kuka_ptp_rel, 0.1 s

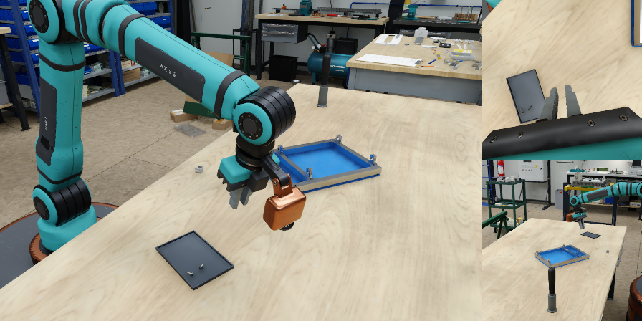R joints 15 15 93 7 90 21, 710 -142 98, -28 20 -94, 60 80 0, 15. Base. Camera 928 -765 518, -29 85 -44, 94 33 0

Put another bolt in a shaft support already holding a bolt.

PTP_REL {A1 -0.23, A2 -0.66, A3 0.75, A4 -1.46, A5 -1.75, A6 -3.09}
GRIP(12.1)
